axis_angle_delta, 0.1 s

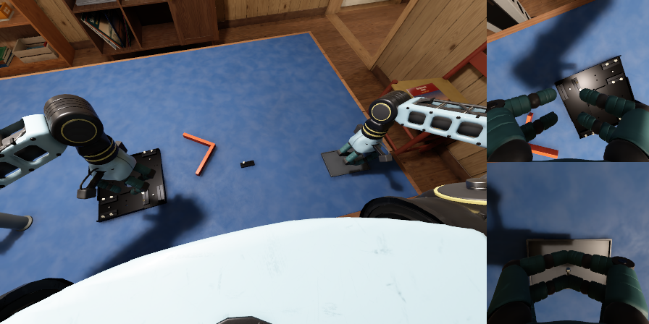R 307 -441 793, -21 1 -98, 2 100 1, 0, tips 19 -4 109, 19 4 109, -19 4 108, -19 -5 108. L 329 232 902, -20 7 -98, 33 94 1, 26, tips 19 21 109, 19 -21 109, -19 -21 109, -19 21 109. Base. Camera 113 -15 1369, 43 -10 -90, -22 -97 0

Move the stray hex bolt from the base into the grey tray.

right thumb: 0.0 0.3 -0.2; index: 0.0 -0.4 -0.3; middle: 0.0 -0.2 -0.2; ring: 0.0 0.2 -0.1
left position: 0.0 0.0 0.0; gripper: 2.6; thumb: 0.0 -0.1 0.0; index: 0.0 0.0 0.0; middle: 0.0 0.0 0.0; ring: 0.0 0.0 -0.1
base: 0.0 0.0 0.0
